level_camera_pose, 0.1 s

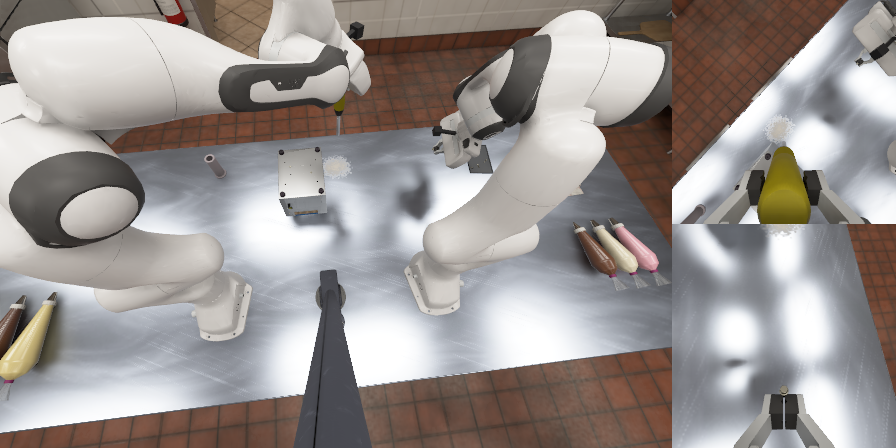R 385 769 634, -56 83 8, 1 -9 100, 2. L 12 469 615, 28 90 34, 75 1 -66, 32. Camera 889, 0 92 39, 100 0 0
R596692408444583508501491600002 L503617404528590534575501434032

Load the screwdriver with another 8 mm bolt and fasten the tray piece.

R582688408434574509504491600000 L509616409529589536577500437000
